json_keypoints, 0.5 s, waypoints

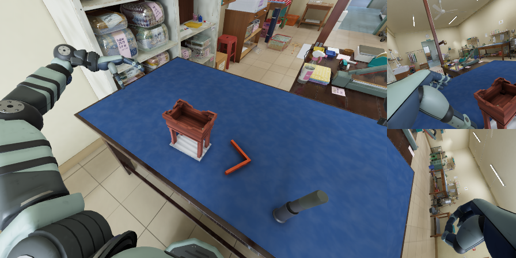R 524 -495 1082, -15 -61 -78, 59 -69 42, 0, tips 15 33 90, 17 41 91, 5 37 57, -8 35 50. L 544 422 1081, -1 -71 -71, -87 36 -35, 81, tips 13 11 103, 18 -89 104, 3 -90 105, -10 -90 102. Base. Head 20 48. Camera 129 29 1379, 63 23 -74, 34 -94 0
{"right": {"points": [541.9, -422.6, 1175.9, 518.4, -488.4, 1077.8, 530.2, -502.1, 1086.2], "thumb": [14.6, 33.0, 89.8], "index": [16.8, 41.4, 90.6], "middle": [5.4, 36.5, 56.5], "ring": [-8.3, 35.1, 50.0]}, "left": {"points": [545.5, 506.2, 1165.5, 500.9, 439.6, 1063.0, 588.0, 403.4, 1098.0], "thumb": [12.9, 10.7, 103.2], "index": [17.7, -89.4, 104.1], "middle": [3.3, -89.6, 105.0], "ring": [-10.3, -89.9, 102.0]}, "base": [0.0, 0.0, 0.000], "head": [0.350, 0.837]}

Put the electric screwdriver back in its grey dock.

{"done": true}
